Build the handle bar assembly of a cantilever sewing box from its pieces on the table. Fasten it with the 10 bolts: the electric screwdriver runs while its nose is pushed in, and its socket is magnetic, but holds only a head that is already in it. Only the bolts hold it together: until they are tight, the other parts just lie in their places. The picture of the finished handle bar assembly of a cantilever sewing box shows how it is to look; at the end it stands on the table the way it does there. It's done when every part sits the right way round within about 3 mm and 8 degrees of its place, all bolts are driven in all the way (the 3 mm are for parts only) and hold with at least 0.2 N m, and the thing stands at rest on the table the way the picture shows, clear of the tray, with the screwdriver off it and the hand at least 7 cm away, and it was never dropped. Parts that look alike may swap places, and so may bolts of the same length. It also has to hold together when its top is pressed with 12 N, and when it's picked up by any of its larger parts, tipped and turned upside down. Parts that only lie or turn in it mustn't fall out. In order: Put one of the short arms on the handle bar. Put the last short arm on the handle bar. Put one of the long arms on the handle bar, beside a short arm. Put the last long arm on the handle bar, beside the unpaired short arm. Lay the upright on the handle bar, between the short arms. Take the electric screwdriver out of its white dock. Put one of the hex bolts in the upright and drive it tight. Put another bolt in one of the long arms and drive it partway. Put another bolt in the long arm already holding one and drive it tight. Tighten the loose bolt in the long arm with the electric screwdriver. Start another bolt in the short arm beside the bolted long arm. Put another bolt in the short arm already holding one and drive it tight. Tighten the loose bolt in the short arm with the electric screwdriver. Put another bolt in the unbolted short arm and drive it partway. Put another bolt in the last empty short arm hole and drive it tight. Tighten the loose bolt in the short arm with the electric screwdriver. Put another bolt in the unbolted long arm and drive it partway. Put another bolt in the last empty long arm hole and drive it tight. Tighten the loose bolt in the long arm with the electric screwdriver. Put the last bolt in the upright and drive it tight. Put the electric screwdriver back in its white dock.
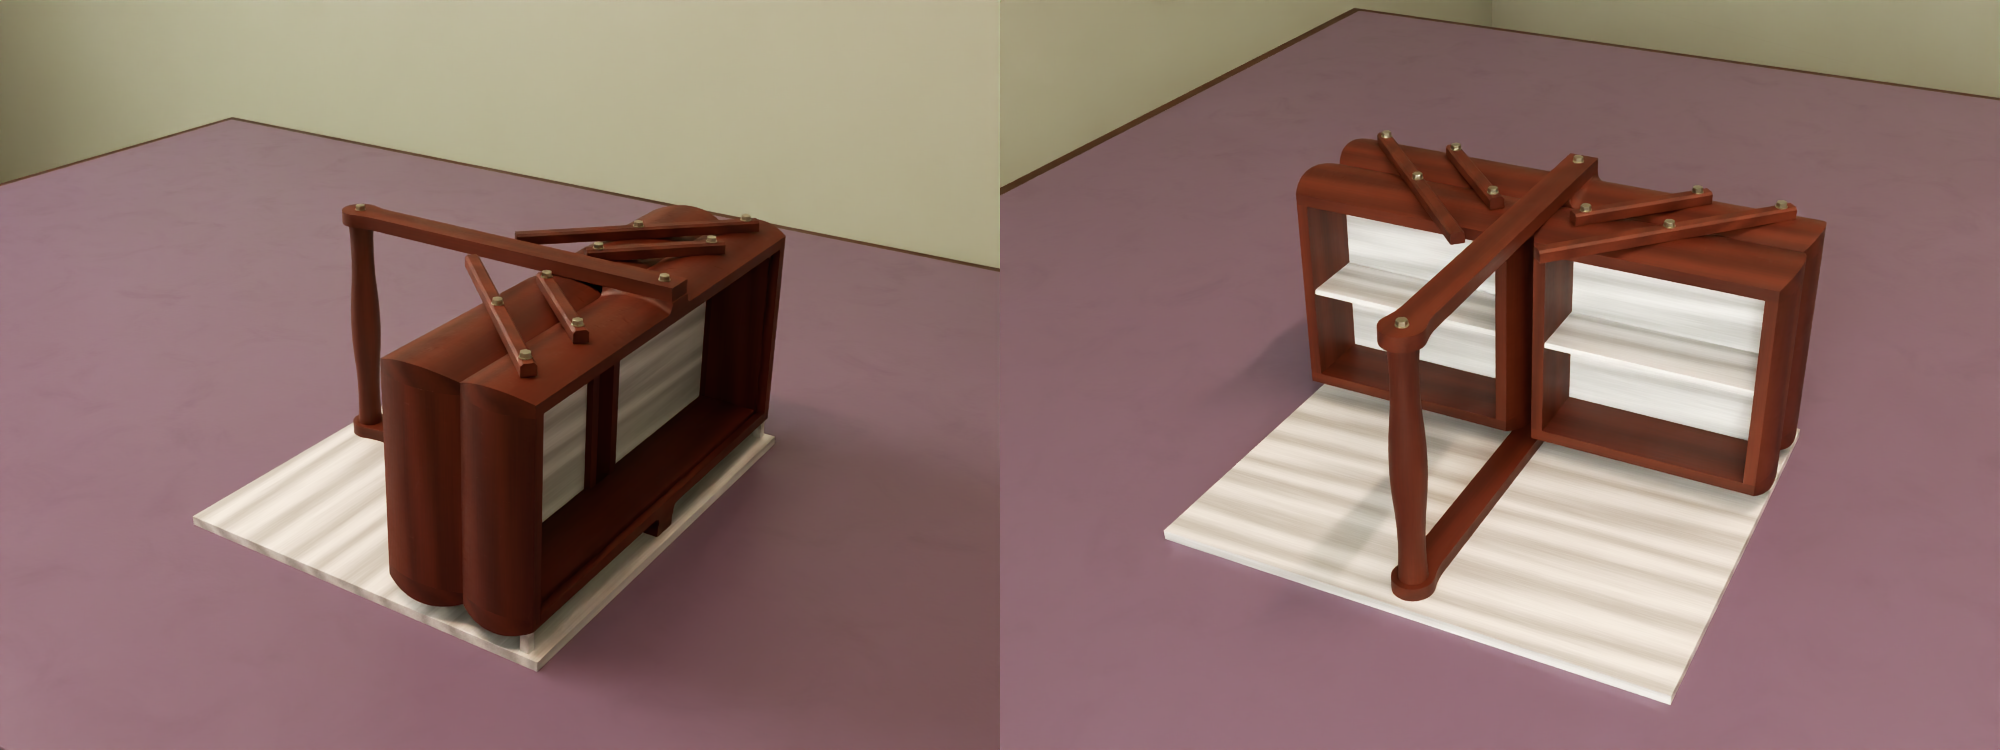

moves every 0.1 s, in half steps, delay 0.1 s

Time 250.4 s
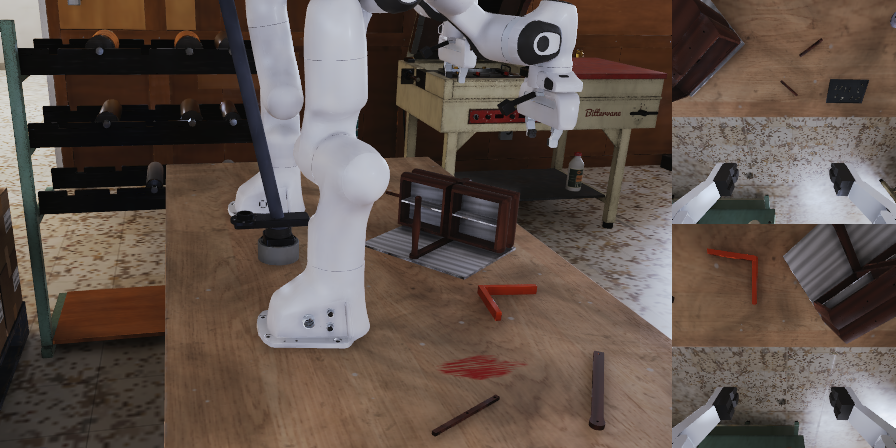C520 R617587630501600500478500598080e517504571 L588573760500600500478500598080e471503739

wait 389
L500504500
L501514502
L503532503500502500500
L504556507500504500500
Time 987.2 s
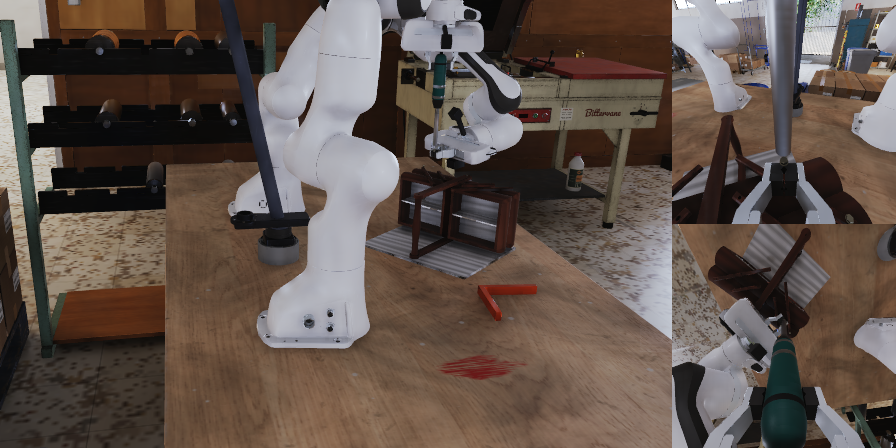C520 R568558695501600500400501504030e518507586 L567612695416513447447500584002e526530747

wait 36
R500502500500510500500
R500508500500524500500
R500510502500534500500
R500510502500536500500
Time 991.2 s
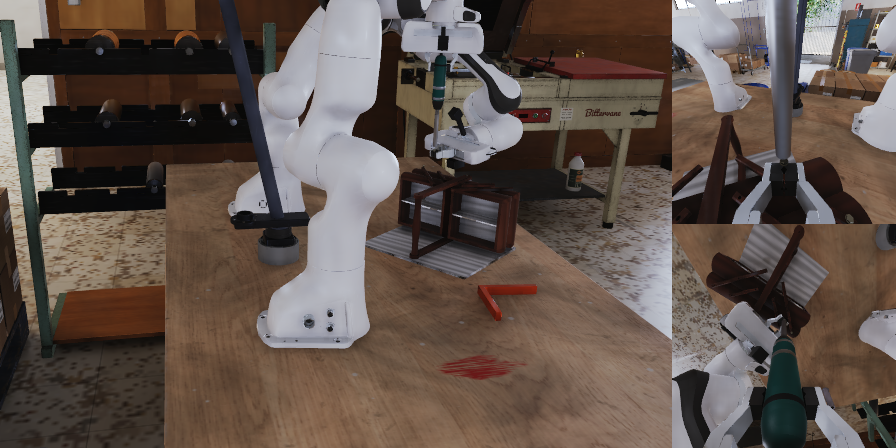C520 R568559695501600500401501512030e518507586 L567612695416513447447500584002e526530747

R500506500500538500500
R500504498500538500500
R500502500500526500500
R500502500500512500500
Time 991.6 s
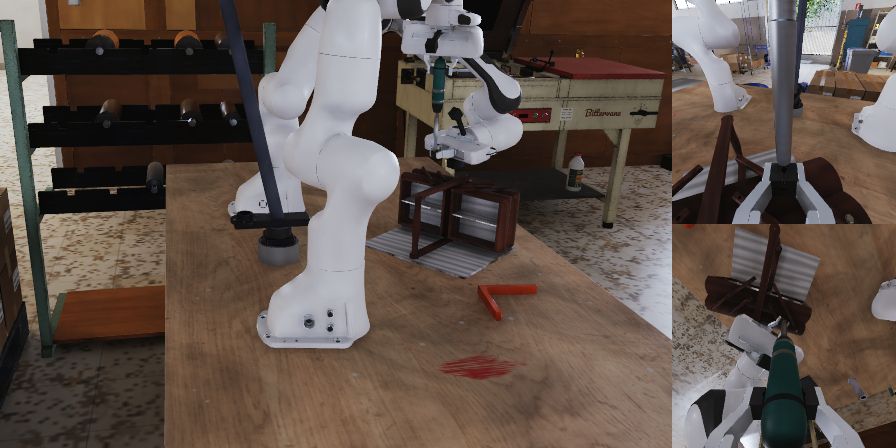C520 R568561696501600500409501542030e518507586 L567612695416513447447500584002e526530747

R500502500500522500500
R500502500500550500500
R502500500500552500500
R500498500500502500500
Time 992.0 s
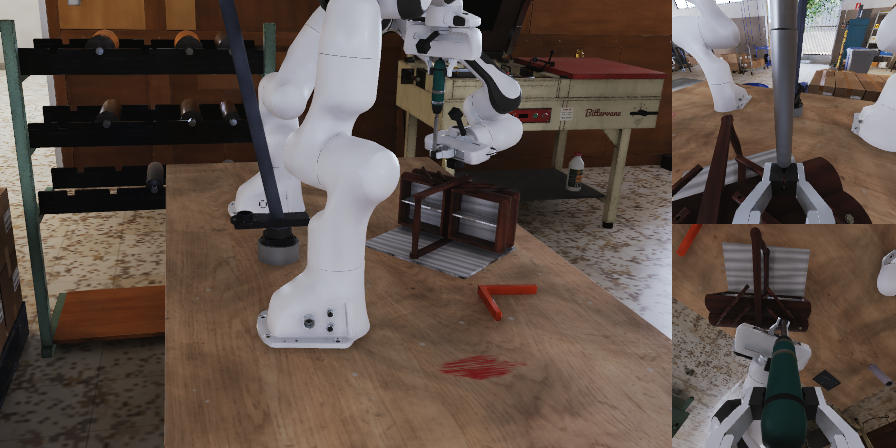C520 R568561696501600500423501564030e518507586 L567612695416513447447500585002e526530747

R500498500500448500500
R500498500500424500500
R500498500500422500500
R500498500500424500500
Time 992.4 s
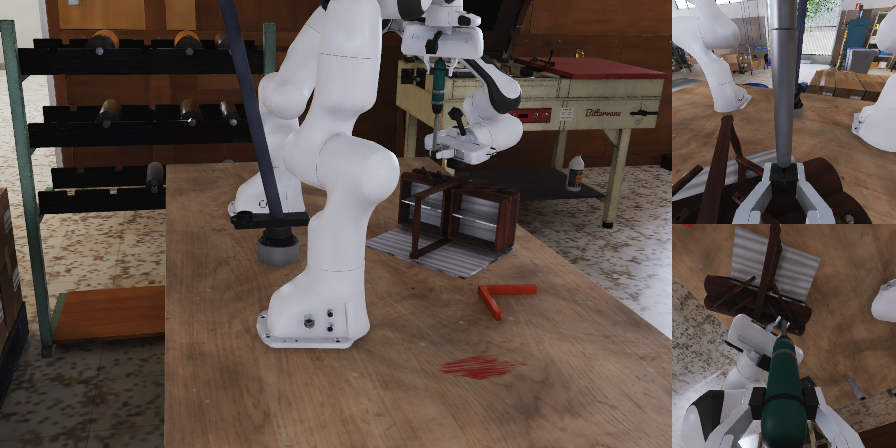C520 R568561696501600500408501539030e518507586 L567612695416513447446500584002e526530747

R498498500500424500500
R500498500500424500500
R500498500500442500500
R500498500500500500500
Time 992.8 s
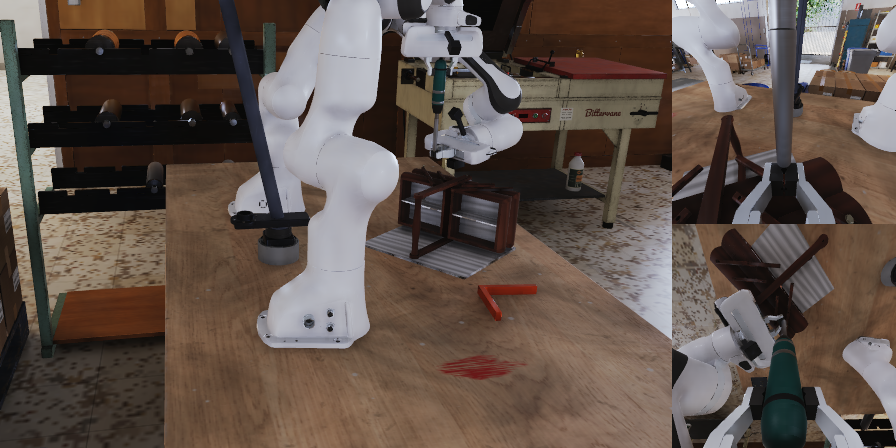C520 R567561696501600500403501477030e518507586 L567612695416513447446500584001e526530747

R500498498500552500500
R500500498500574500500
R500500500500576500500
R500498500500576500500
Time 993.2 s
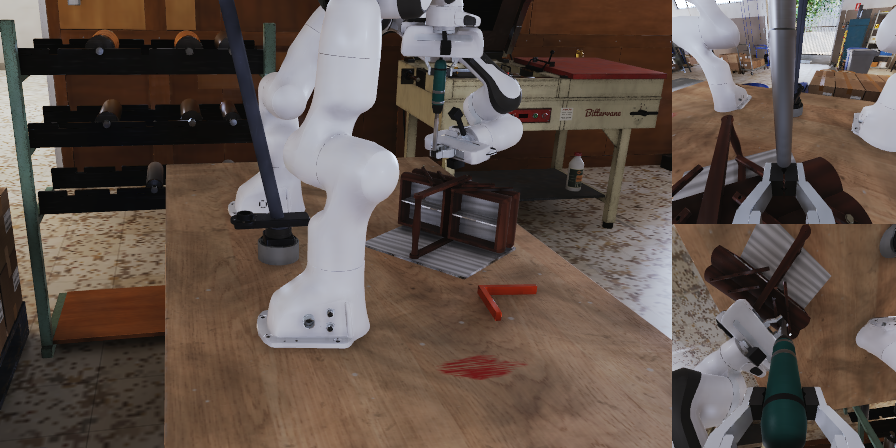C520 R568561695501600501401500512030e518507586 L567612695416513447447500585001e526530747

R500498500500576500500
R500498500500576500500
R500500502500568500500
R500500502500540500500
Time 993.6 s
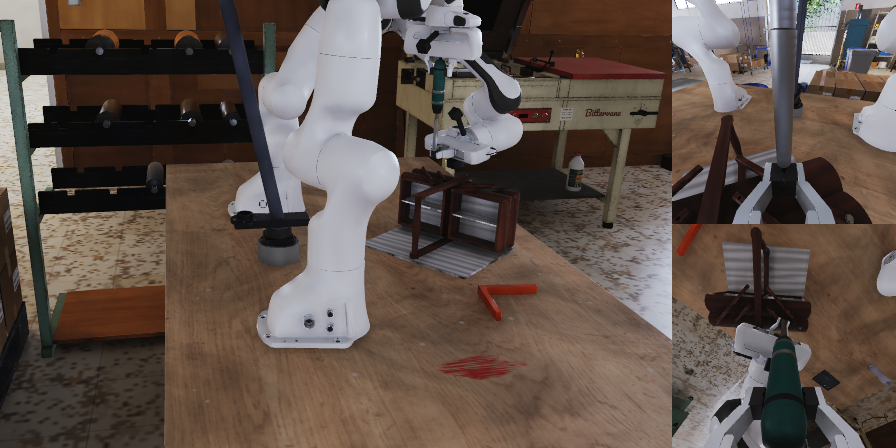C520 R568561695501600500423500564030e518507586 L567612695416513447447500585001e526530747

hold
R500500500
hold
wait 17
R500500500500496500500 L500500500502500500540
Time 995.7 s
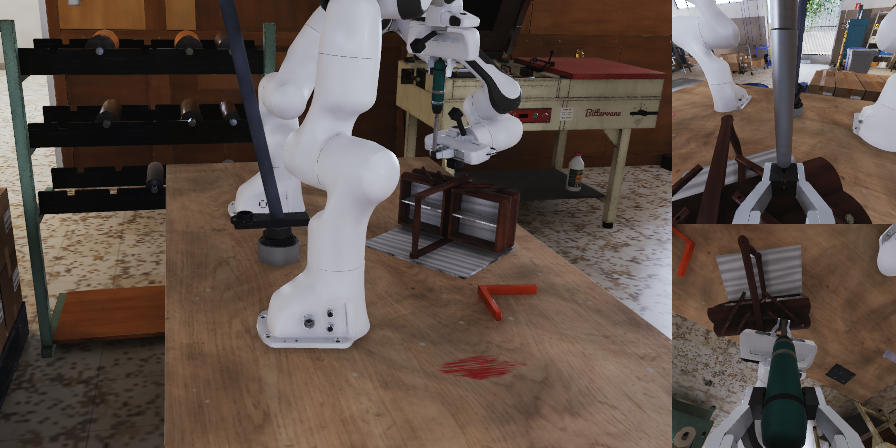C520 R568561696501600500431500572030e518507586 L567612695416513447447500585001e526530747

R500500500500468500500 L500500500502500500540
R500500500500440500500 L500500500500500500540
R500498500500426500500 L500500500500500500536
R500496500500426500500
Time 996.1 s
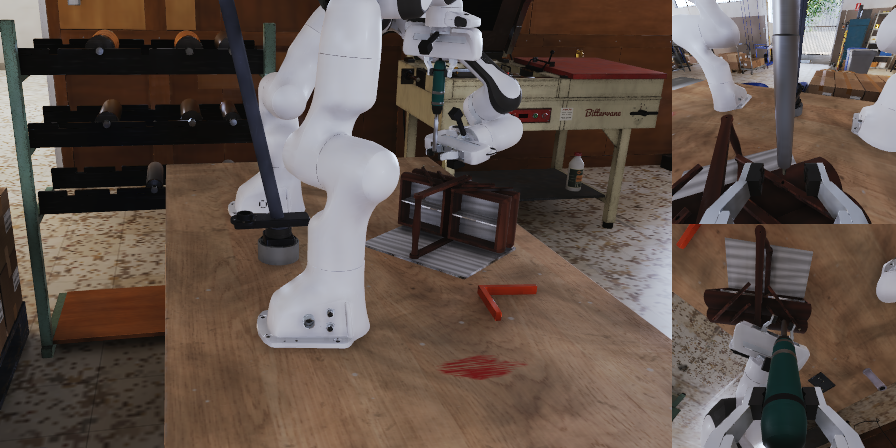C520 R568562696501600500412501548030e518507586 L567612695416513447447500584041e526530747

R500498500500426500500
R500498500500444500500
R500498500500474500500
R497504497
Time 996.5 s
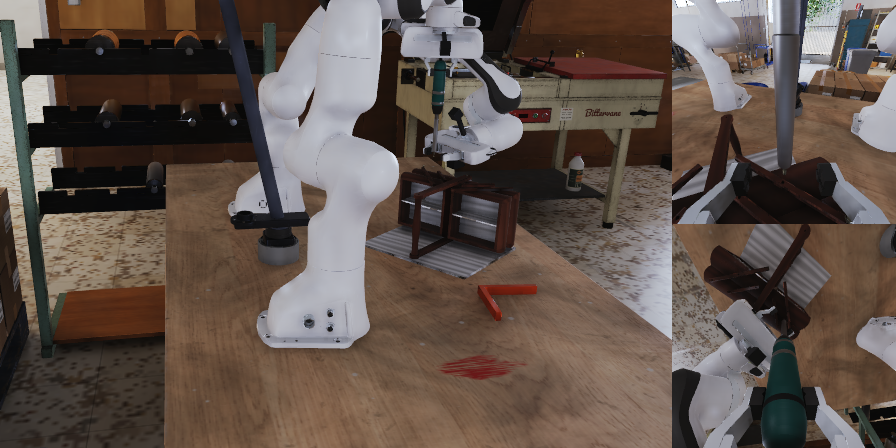C520 R568562696501600500400501506030e518507586 L567612695416513447447500584056e526530747

R493516496
R486532497
R481546495
R481544495
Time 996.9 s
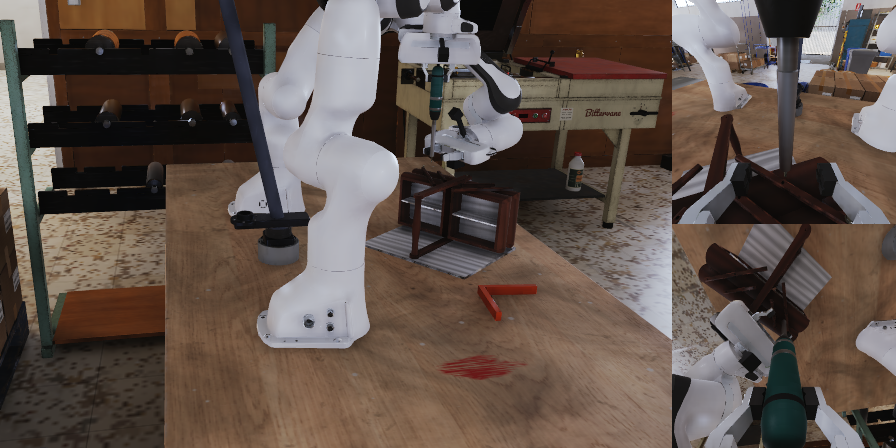C520 R566567695501600500400501504030e517507585 L567612695416513447447500584056e526530747

R487530495
R494514499
hold
hold
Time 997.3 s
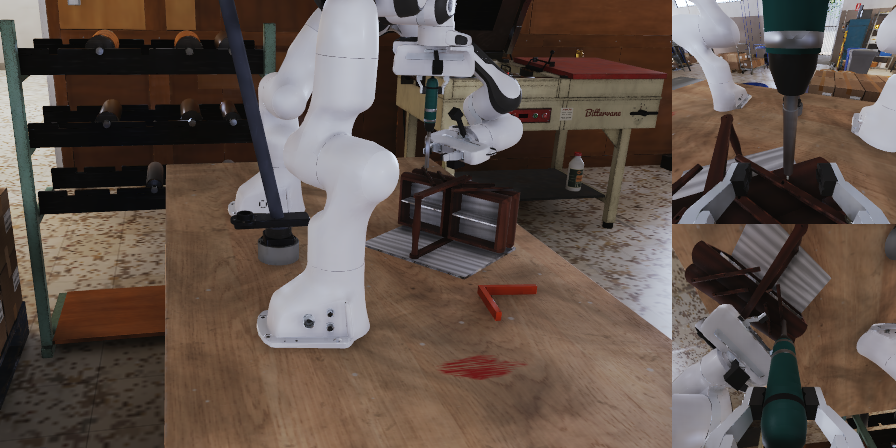C520 R563573694501600500400501504030e516506584 L567612695416513447446500584056e526530747

hold
hold
hold
hold
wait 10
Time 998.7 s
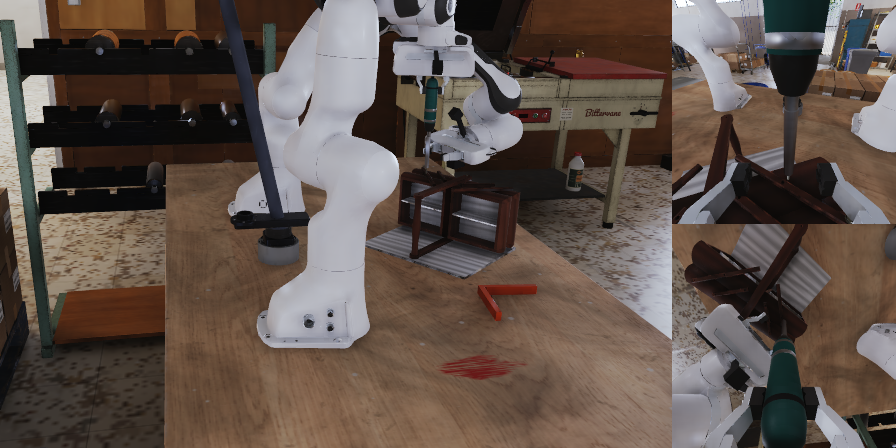C520 R563573694501600500400501504030e516506584 L567612695416513447447500584056e526530747

hold
hold
hold
hold
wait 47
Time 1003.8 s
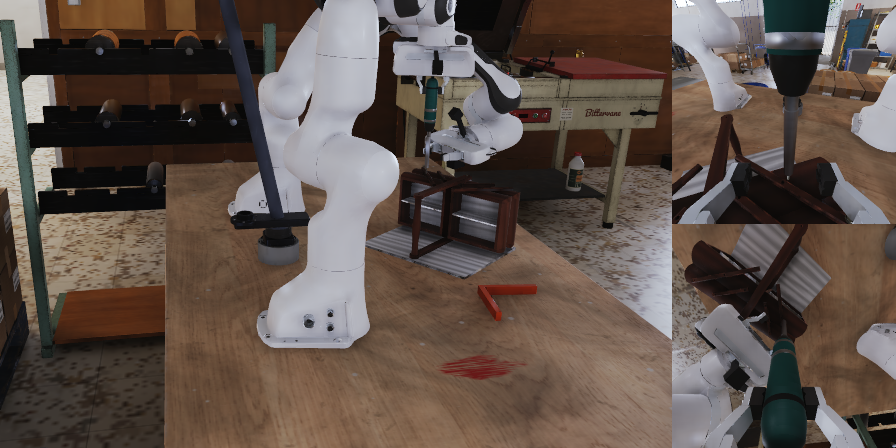C520 R563573694501600500400501504030e516506584 L567612695416513447447500584056e526530747

R500498498
R503500497
R507500496
R509500496
R507500496
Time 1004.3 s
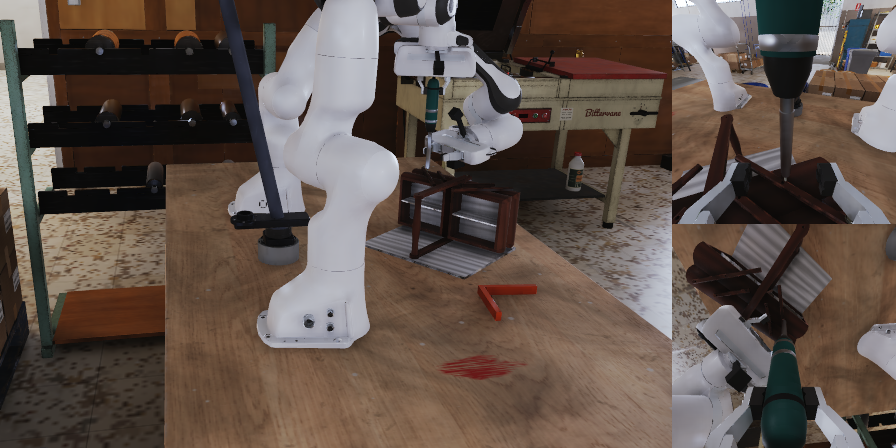C520 R564573694501600500400501504030e516506584 L567612695416513447447500584056e526530747

R502502499
R500502500
R500502500
R500502500
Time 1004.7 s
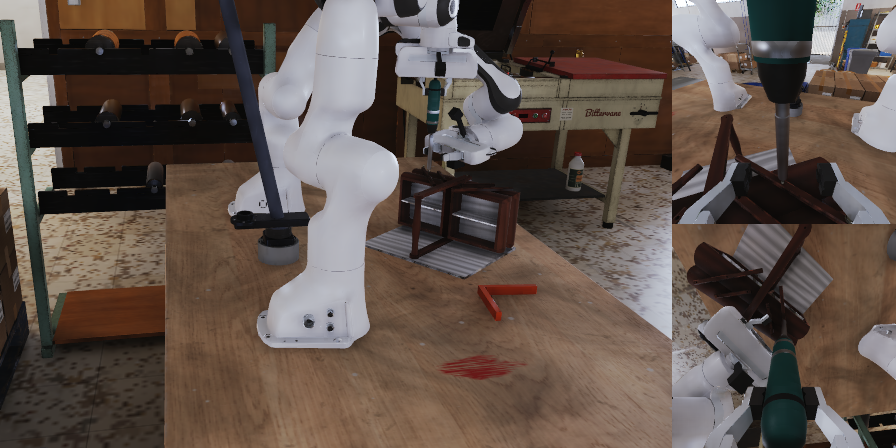C520 R565574693501600500400501504030e516506584 L567612695416513447447500584056e526530747

R500504500
hold
hold
R500498500
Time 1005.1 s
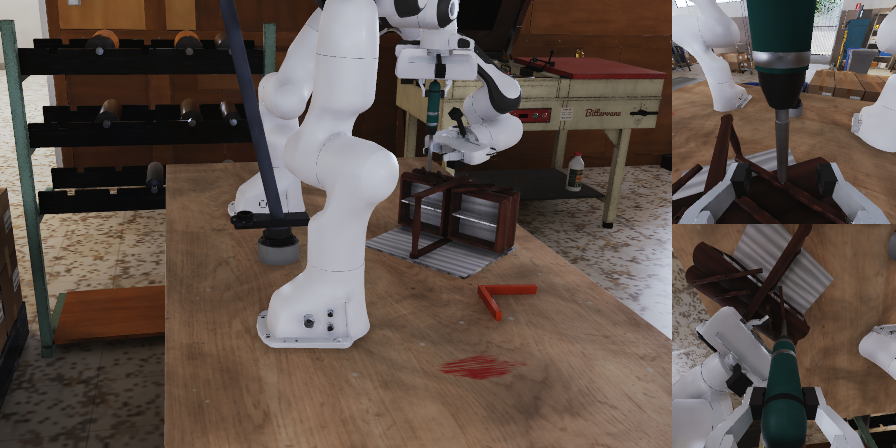C520 R565574693501600500400501504030e516506584 L567612695416513447447500584056e526530747

hold
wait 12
R500500500
R500502500
R500502500
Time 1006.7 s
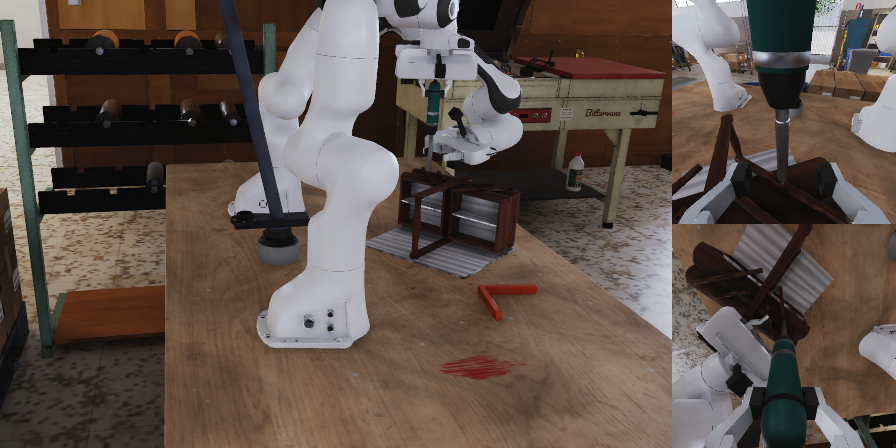C520 R565575693501600500400501504030e516506584 L567612695416513447447500584056e526530747

R500502500
R500502500
R500502500
R500502500
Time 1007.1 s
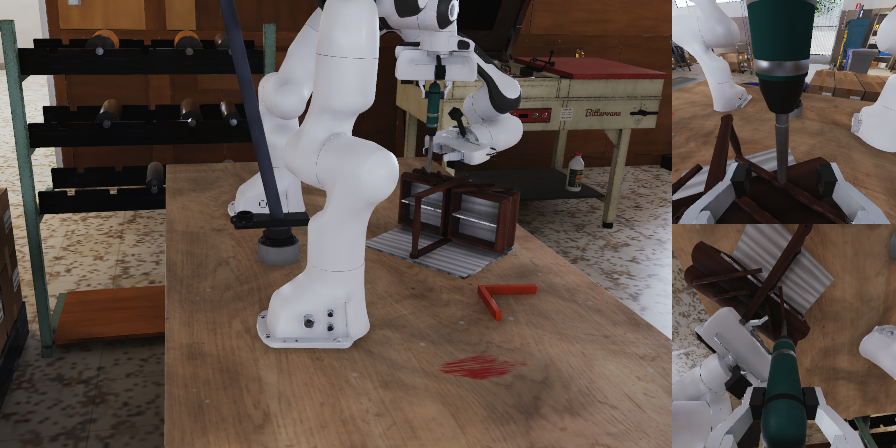C520 R565575693501600500400501504030e516506584 L567612695416513447447500584056e526530747

hold
hold
hold
R500500500
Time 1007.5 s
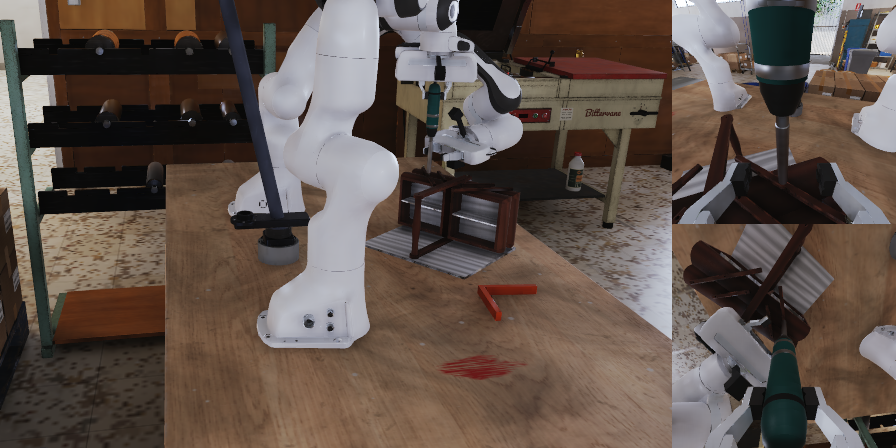C520 R565576693501600500400501504030e516506584 L567612695416513447447500584056e526530747

hold
hold
hold
hold
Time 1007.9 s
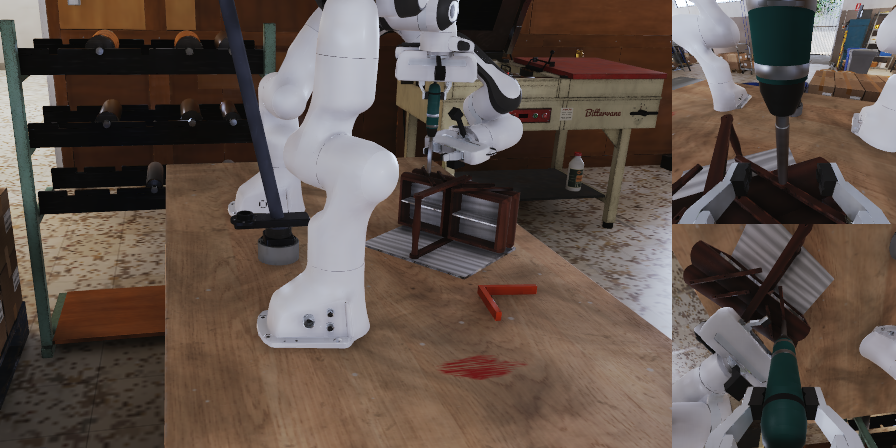C520 R565576693500600500400500504030e516506584 L567612695416513447447500584056e526530747

hold
hold
hold
hold
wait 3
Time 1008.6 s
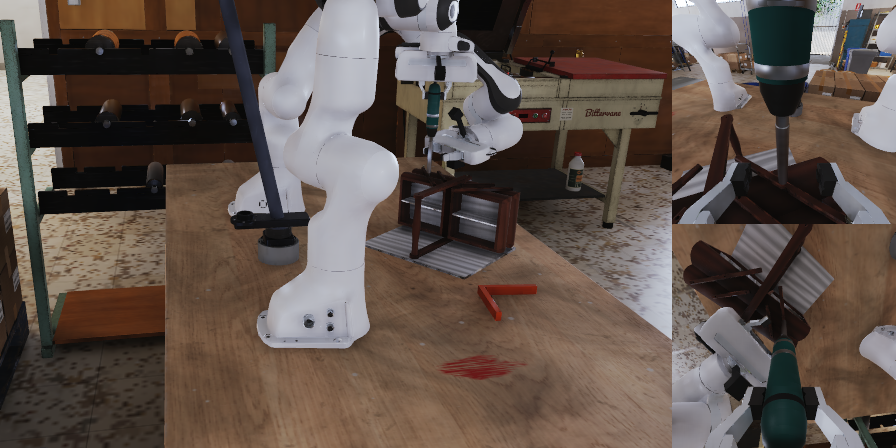C520 R565576693501600500400500504030e516506584 L567612695416513447447500584056e526530747

hold
R500502500
R500506500
R500508500
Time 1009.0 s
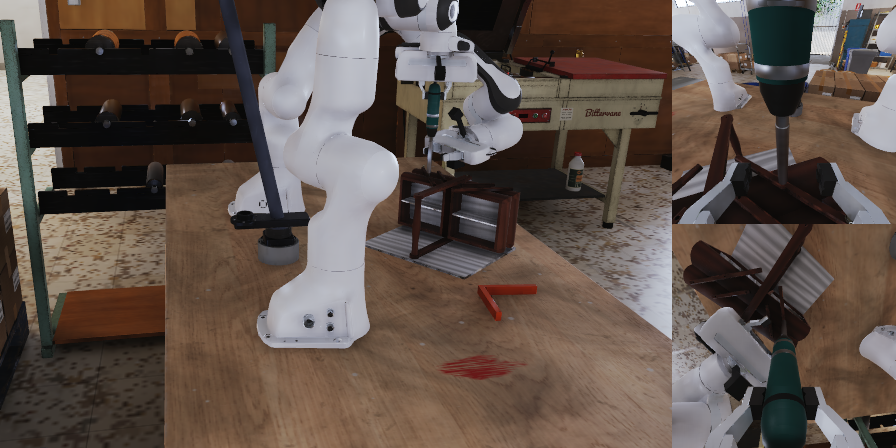C520 R565576693501600500400501504030e516506584 L567612695416513447447500584056e526530747

R500510500
R500510500
R500512500
hold
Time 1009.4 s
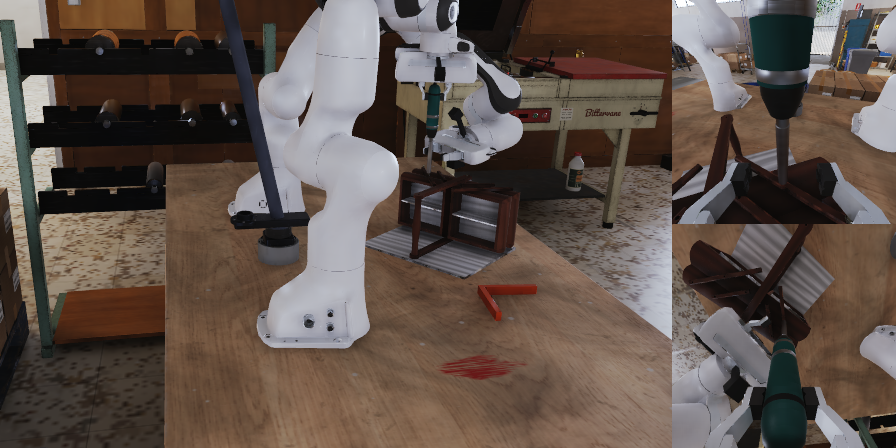C520 R565576693501600500400501504030e517506584 L567612695416513447447500584056e526530747

R500512500
hold
hold
hold
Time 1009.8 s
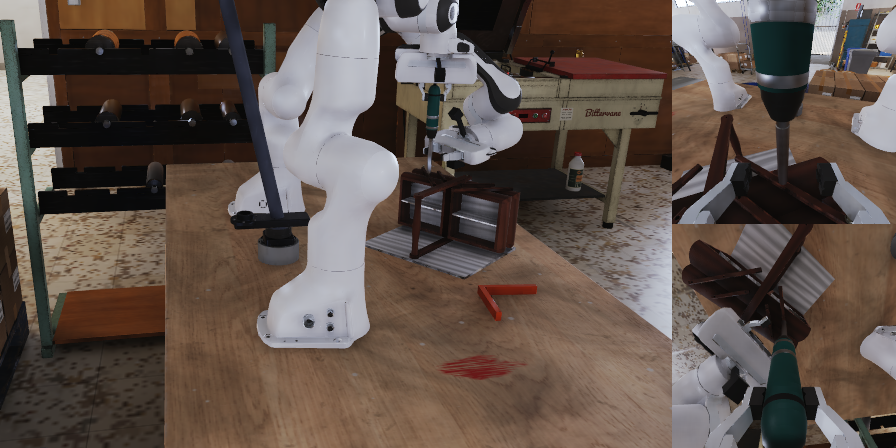C520 R565577694500600500400500504030e517506585 L567612695416513447447500584056e526530747

hold
hold
hold
hold
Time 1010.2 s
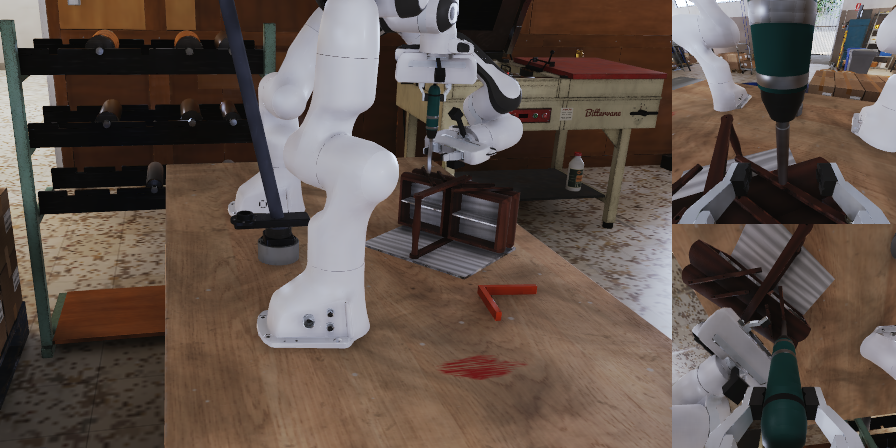C520 R565577694501600500400501504030e517506585 L567612695416513447447500584056e526530747

hold
hold
hold
hold
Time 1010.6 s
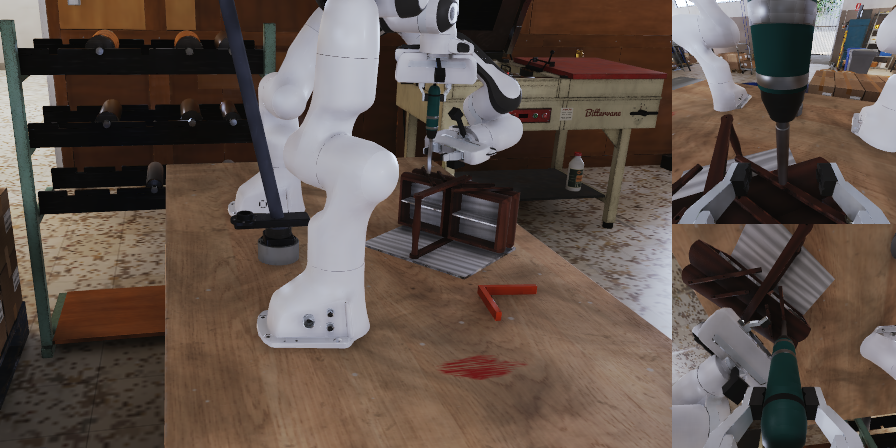C520 R565577694501600500400500504030e517506585 L567612695416513447447500584056e526530747

hold
hold
hold
hold
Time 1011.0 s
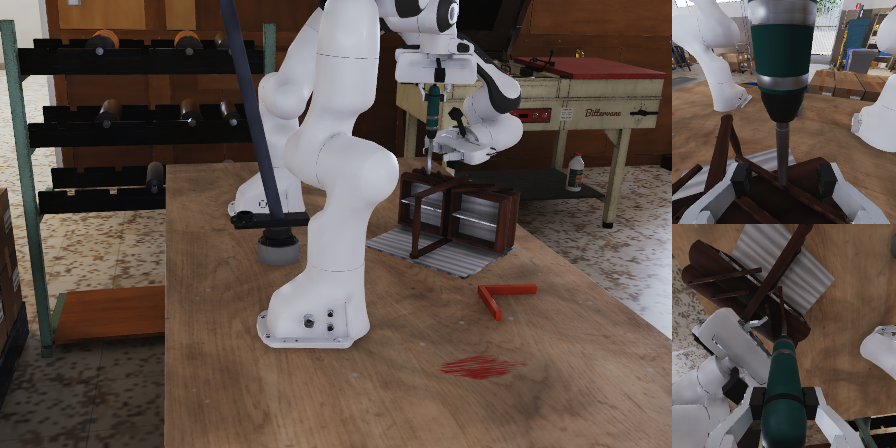C520 R565577694500600500400500504030e517506585 L567612695416513447447500584056e526530747

hold
hold
hold
hold
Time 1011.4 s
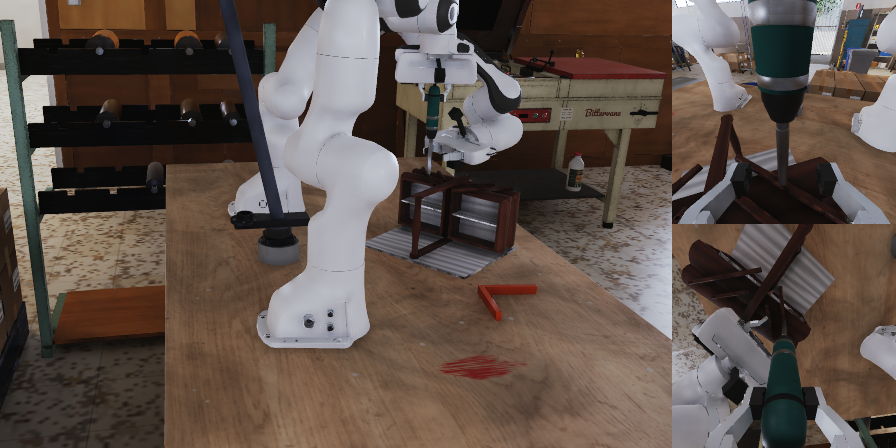C520 R565577694500600500400500504030e517506585 L567612695416513447447500584056e526530747

hold
hold
hold
hold
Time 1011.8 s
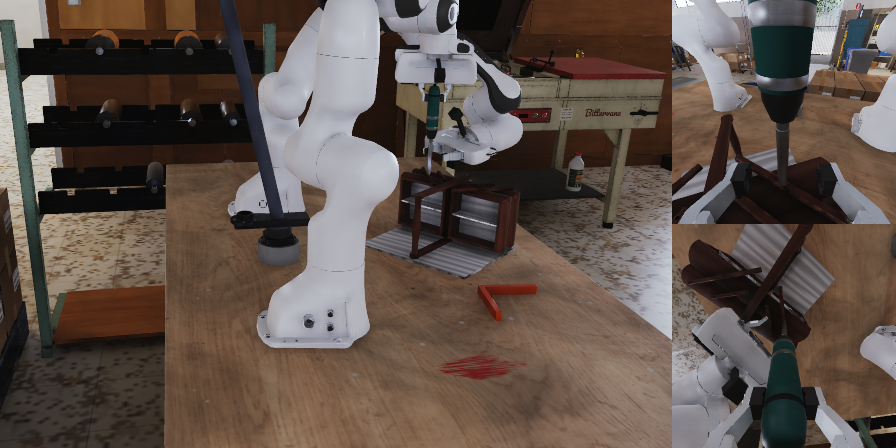C520 R565577694500600500400500504030e517506585 L567612695416513447447500584056e526530747

hold
hold
hold
hold
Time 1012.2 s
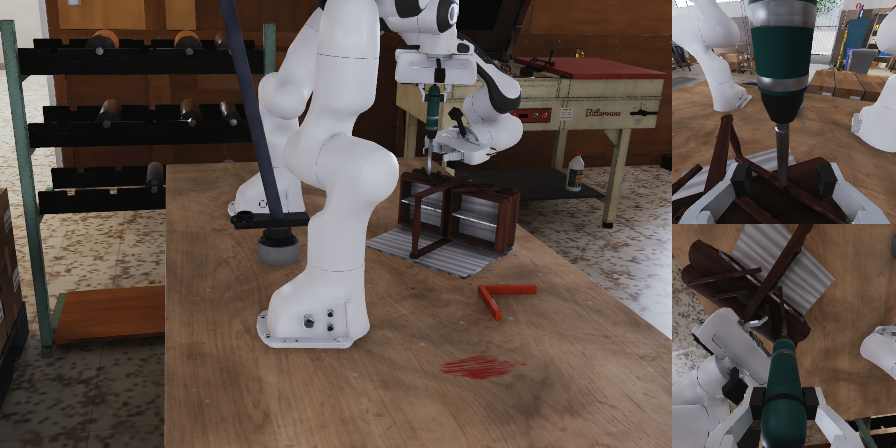C520 R565577694500600500400500504030e517506585 L567612695416513447447500584056e526530747

hold
L502500500
R500508500 L507496504
L516494510
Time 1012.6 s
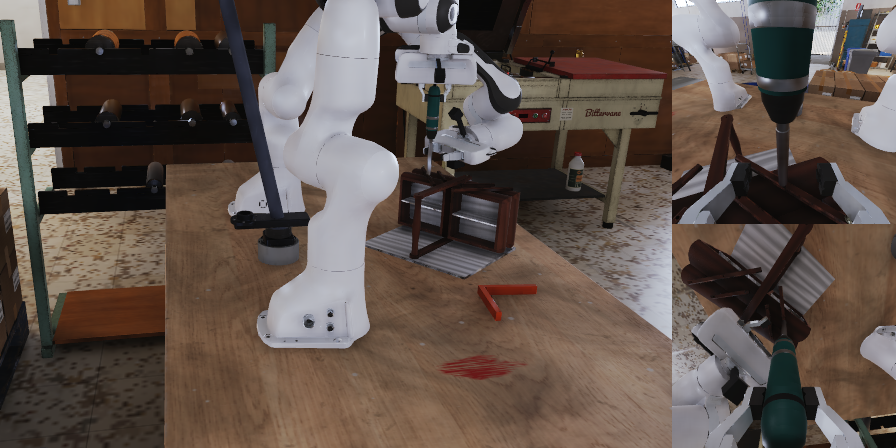C520 R565577694500600500400500504030e517506585 L567612695416513447447500584056e526530747

L532490520
L545490534500500498500
R500508498 L543500560501500494500
L531516582503500488500
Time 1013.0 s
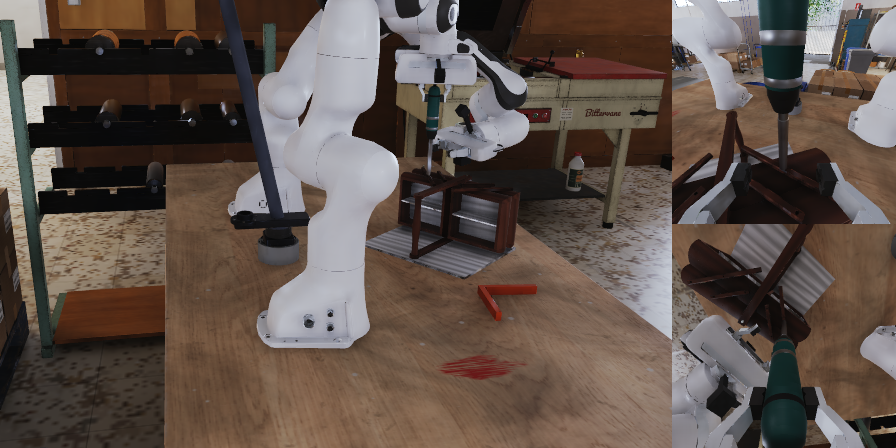C520 R565577694500600500400500504030e517506585 L574610699416514447447500585056e528533748

R500508500 L517530595507500479500
L507536597510502469500
L499538601513504464500
R500508500 L497538600514504462500
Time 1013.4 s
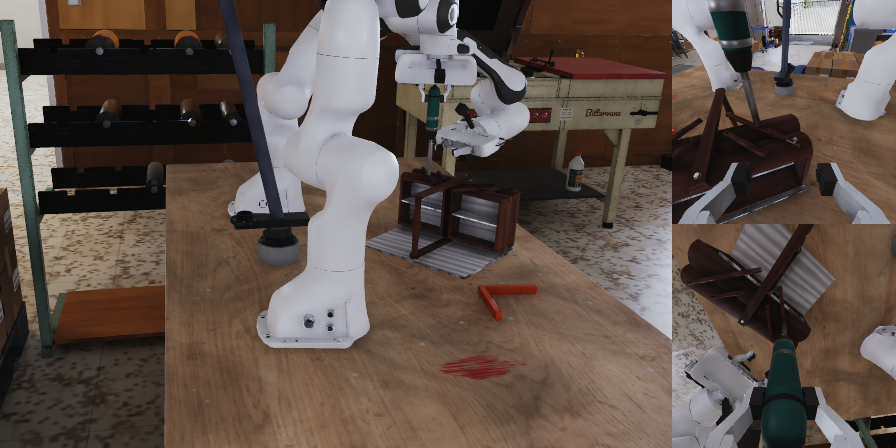C520 R565578694500600500400500504030e517506585 L578616718419528448447504585056e527533753

L500538599516504463500
R500510500 L502538599516506463460
L502538599516506461460
L503538602516506461460
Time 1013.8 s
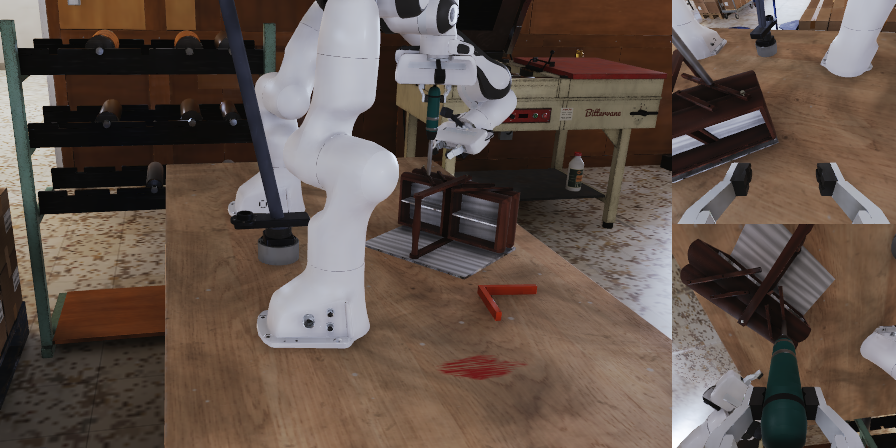C520 R565578694500600500400500504030e517507585 L578624739429553454451509587052e520527755

L504538600518506461472
L504540600518508463500
L504538598518508463500
L504540598518508461500
